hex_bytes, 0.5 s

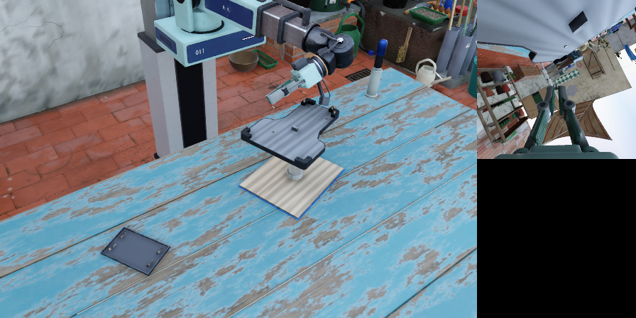R 95 611 978, -82 39 -41, 24 -41 -88, 6. Base. Camera 878, 0 65 76, 100 0 0

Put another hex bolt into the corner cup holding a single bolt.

9616ED4805896194B6FEE800800800
